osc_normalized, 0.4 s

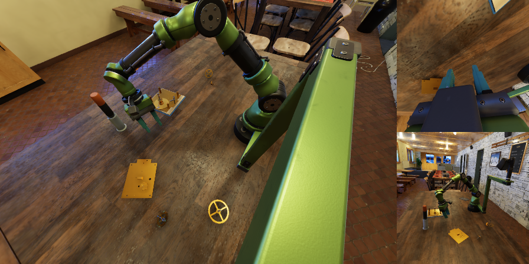R 358 268 83, -35 1 -94, -38 -91 13, 44. Camera 19 441 534, 30 -46 -83, -84 -55 0

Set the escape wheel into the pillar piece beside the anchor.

[-0.725, 0.841, -0.007, 0.019, -0.304, 0.536, 0.06]
